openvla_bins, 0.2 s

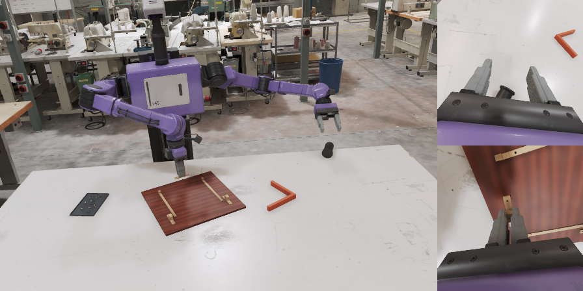R -150 107 1492, 9 88 46, 37 40 -84, 10. L 482 -74 1611, 5 82 -57, -100 7 1, 62. Base. Camera 1562, -7 -90 -43

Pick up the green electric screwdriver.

128 143 134 127 124 128 0 128 128 128 128 128 128 167 128 128 128
